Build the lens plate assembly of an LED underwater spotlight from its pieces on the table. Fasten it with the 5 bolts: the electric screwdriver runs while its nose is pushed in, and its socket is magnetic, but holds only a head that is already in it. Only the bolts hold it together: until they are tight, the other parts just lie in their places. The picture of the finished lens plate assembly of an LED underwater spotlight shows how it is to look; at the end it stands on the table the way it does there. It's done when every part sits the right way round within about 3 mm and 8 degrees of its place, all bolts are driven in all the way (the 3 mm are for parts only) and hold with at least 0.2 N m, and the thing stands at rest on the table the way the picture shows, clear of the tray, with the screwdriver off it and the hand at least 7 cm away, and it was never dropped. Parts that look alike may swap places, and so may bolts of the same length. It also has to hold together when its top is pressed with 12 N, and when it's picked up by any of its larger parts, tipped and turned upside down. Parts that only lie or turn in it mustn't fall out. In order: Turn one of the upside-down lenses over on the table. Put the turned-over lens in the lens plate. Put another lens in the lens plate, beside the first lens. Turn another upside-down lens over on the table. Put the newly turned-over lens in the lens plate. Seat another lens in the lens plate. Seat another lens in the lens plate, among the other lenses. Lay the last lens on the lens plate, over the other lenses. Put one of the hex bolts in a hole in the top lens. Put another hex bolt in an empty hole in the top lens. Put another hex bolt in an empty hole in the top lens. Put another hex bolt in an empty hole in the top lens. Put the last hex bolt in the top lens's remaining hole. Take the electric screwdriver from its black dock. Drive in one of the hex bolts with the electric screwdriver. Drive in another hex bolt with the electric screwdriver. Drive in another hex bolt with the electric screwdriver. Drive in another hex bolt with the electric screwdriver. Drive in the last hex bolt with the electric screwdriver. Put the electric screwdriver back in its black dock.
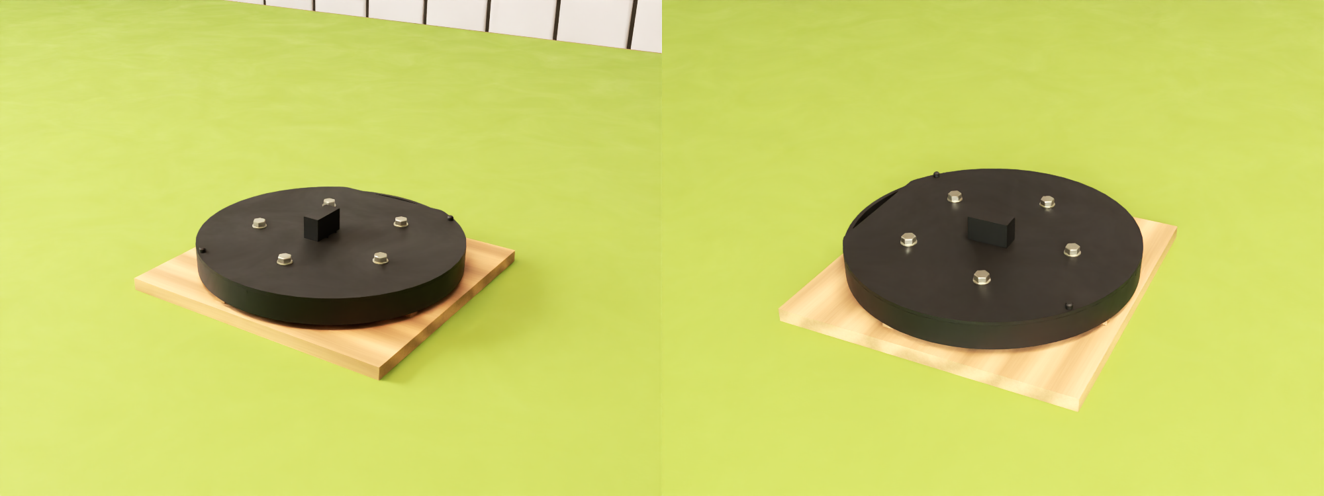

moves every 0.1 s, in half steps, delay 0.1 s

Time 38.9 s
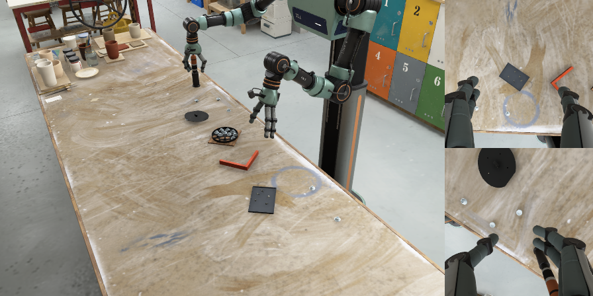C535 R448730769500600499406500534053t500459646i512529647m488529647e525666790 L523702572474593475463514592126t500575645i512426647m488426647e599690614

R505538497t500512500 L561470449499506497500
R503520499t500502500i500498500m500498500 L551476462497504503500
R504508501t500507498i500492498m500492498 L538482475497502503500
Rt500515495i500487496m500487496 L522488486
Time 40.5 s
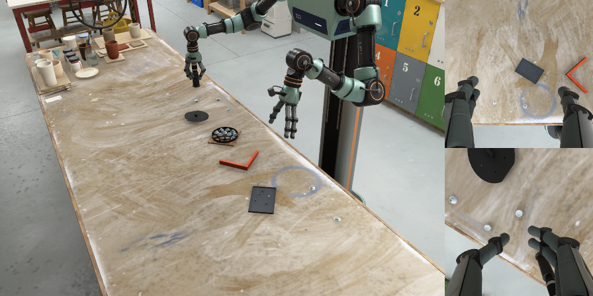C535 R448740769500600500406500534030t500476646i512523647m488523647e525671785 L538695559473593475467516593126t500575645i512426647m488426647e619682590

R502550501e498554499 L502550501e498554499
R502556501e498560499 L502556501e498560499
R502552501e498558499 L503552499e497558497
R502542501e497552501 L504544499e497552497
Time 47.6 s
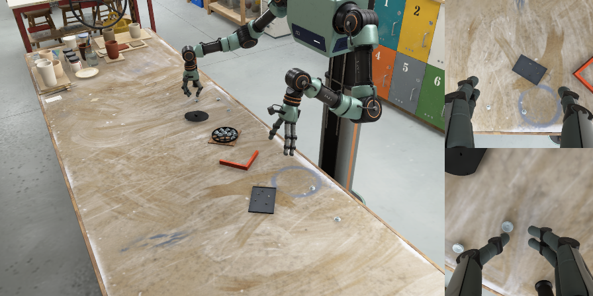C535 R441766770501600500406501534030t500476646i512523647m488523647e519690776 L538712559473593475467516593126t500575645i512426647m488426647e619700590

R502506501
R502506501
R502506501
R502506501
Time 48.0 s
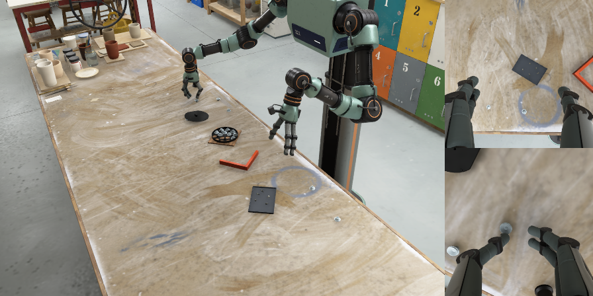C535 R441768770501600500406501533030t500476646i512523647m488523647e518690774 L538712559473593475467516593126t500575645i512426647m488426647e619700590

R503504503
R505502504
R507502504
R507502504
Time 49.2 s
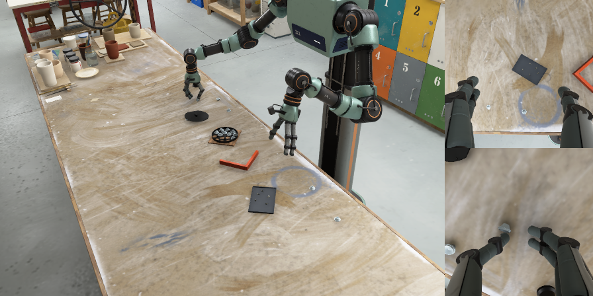C535 R443770772501600500406501533030t500476646i512523647m488523647e520691776 L538712559473593475467516593126t500575645i512426647m488426647e619700590

R506482502
R504476501
R516478491
R536484474
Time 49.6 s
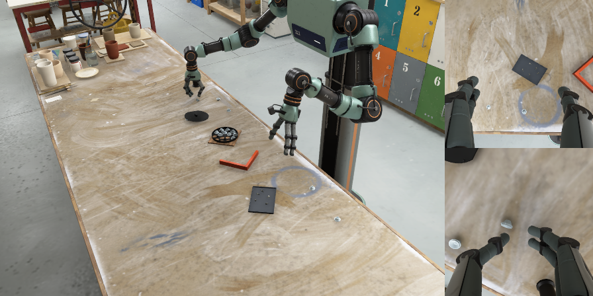C535 R444766773501600500406501533030t500476646i512523647m488523647e521690778 L538712559473593475467516593126t500575645i512426647m488426647e619700590

R540492473
R523494487
hold
hold
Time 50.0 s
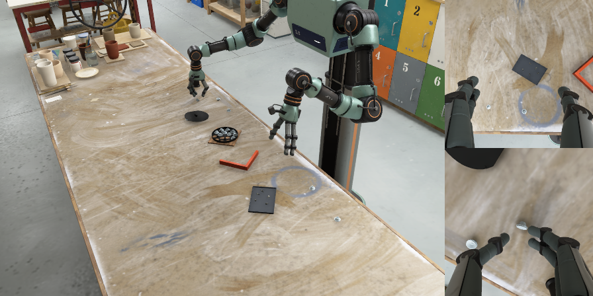C535 R450765769500600500406500533030t500476646i512523647m488523647e526691782 L538712559473593475467516593126t500575645i512426647m488426647e619700590

R500500500
hold
hold
hold
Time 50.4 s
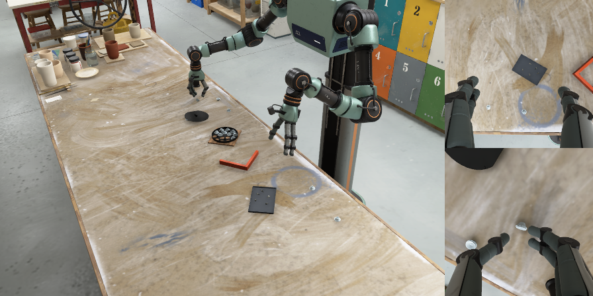C535 R449765769501600500406501533030t500476646i512523647m488523647e526691782 L538712559473593475467516593126t500575645i512426647m488426647e619700590

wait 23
R501498498500502500500
R494500492500506500500
R490504486499510502500
R489510484499512502500
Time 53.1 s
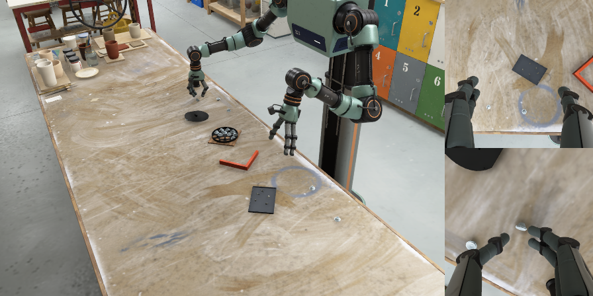C535 R449765768501600500406501535030t500476646i512523647m488523647e526691781 L538712559473593475467516593126t500575645i512426647m488426647e619700590

R491514489500510500500
R496516494
R501518498
R504514499
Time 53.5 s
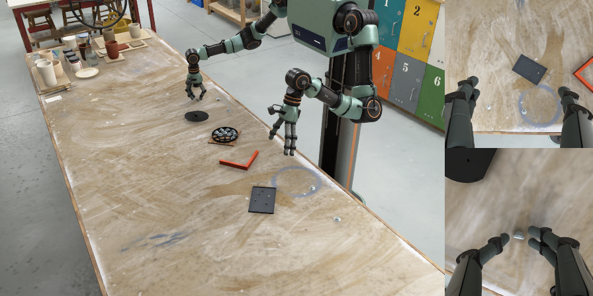C535 R446769765501600499409501541030t500476646i512523647m488523647e523693777 L538712559473593475467516593126t500575645i512426647m488426647e619700590

R503510499
R502506501
R502502501
hold
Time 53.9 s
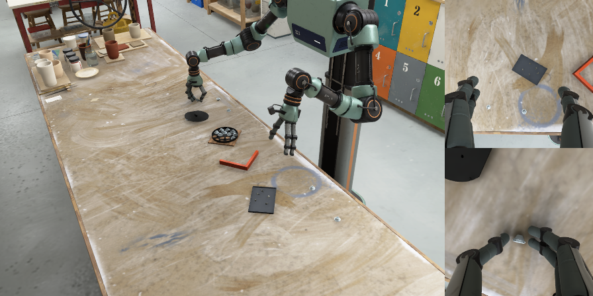C535 R447771765501600499409501541030t500476646i512523647m488523647e523694775 L538712559473593475467516593126t500575645i512426647m488426647e619700590

hold
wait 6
Rt500505500i500495500m500495500
hold
Rt500506500i500495500m500495500
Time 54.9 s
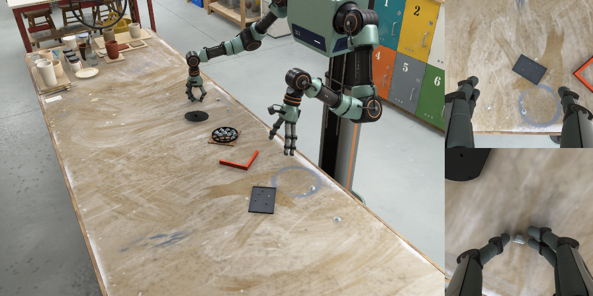C535 R447771765501600500409501541026t500478646i512521647m488521647e523694775 L538712559473593475467516593126t500575645i512426647m488426647e619700590

Rt500505500i500495500m500495500
Rt500505500i500495500m500495500
Rt500501500i500495500m500499500
Ri500495500
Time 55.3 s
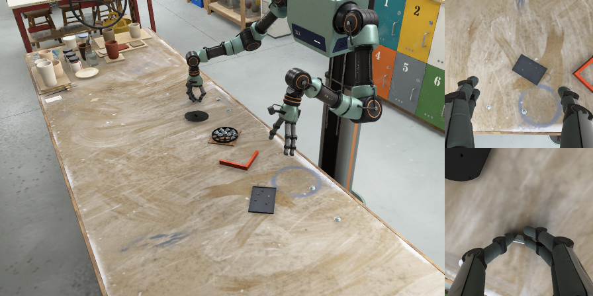C535 R447771765501600500409501541016t500483646i512515647m488517647e523694775 L538712559473593475467516593126t500575645i512426647m488426647e619700590

Ri500495500m500500499
Ri500495500
Ri500495500
Ri500495500
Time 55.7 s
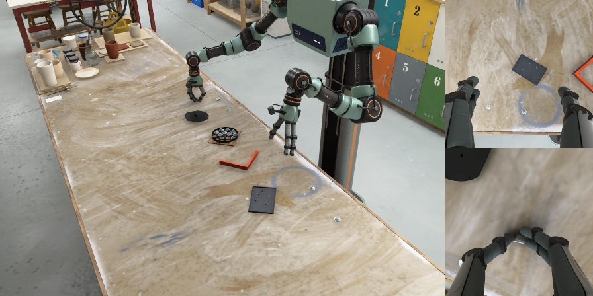C535 R447771765501600500409501541014t500482646i512510647m488518647e523694775 L538712559473593475467516593126t500575645i512426647m488426647e619700590

Rt500502499i500499500
Rt500504499i500500499m500498500
Ri500500499
Rm500497499
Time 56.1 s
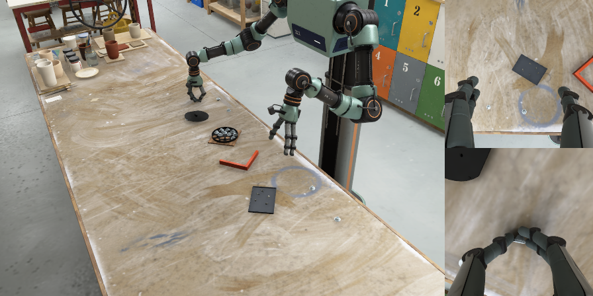C535 R447771765501600500409501541012t500484646i512507646m488519647e523694775 L538712559473593475467516593126t500575645i512426647m488426647e619700590

hold
hold
R503494499499500504500
R502492501496500505500
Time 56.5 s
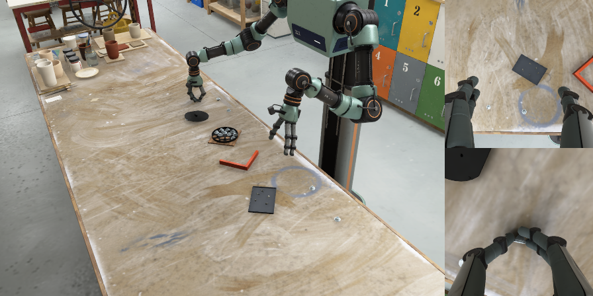C535 R447771765500600499409501541011t500484646i512507646m488518647e523694775 L538712559473593475467516593126t500575645i512426647m488426647e619700590

R503490503491498509500
R501490503485496514500
R504492506479496518500
R505494504474496521500
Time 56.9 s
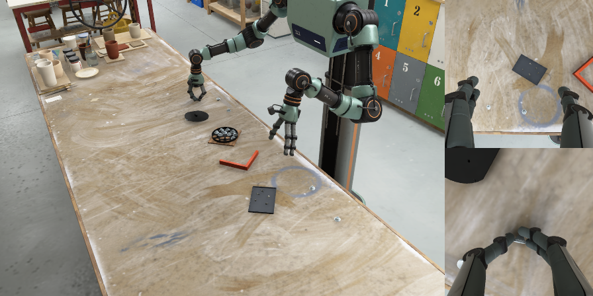C535 R447770765493599492408497540011t500484646i512507646m488518647e527693781 L538712559473593475467516593126t500575645i512426647m488426647e619700590

R507496504472494522500
R507496504471494524500
R507496504469496523500
R505496504469496523500
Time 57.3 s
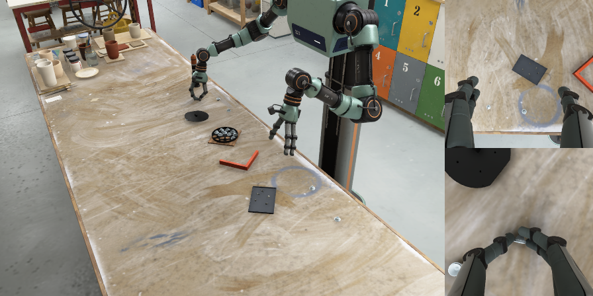C535 R447769766478593472408489538011t500484646i512507646m488518647e534688792 L538712559473593475467516593126t500575645i512426647m488426647e619700590

R504498506469498523500
R504500506471498524500
R507500504471498524500
R507500504469498523500
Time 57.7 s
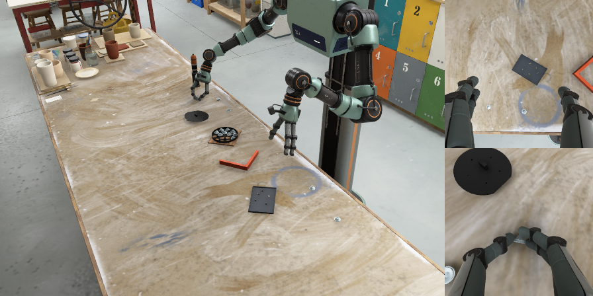C535 R448769766464581453409483539011t500484646i512507646m488518647e538685798 L538712559473593475467516593126t500575645i512426647m488426647e619700590

R505502504469500523500
R505504504469500523500
R505504504471500524500
R503504503473500523500
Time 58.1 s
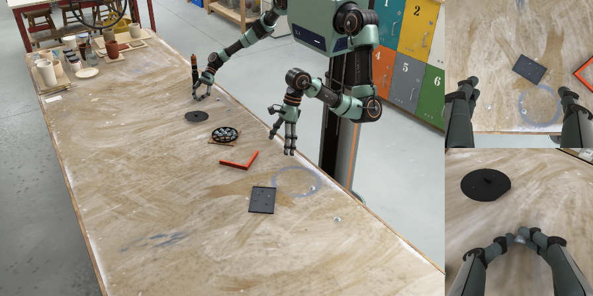C535 R448770767453562437413477543011t500484646i512507646m488518647e541687796 L538712559473593475467516593126t500575645i512426647m488426647e619700590

R501504503479500518500
R502502501485500514500
R503502499t500501499
R503500499497500501500
